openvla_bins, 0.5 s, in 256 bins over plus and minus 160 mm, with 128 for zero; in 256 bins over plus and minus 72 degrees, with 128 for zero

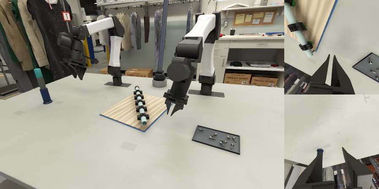R -372 -102 894, -22 97 8, 77 23 -59, 61. L 111 72 607, -28 92 29, 93 34 -17, 12. Camera 381, -4 -91 -41

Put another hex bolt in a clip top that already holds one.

128 128 128 128 128 128 209 200 151 100 157 93 89 54
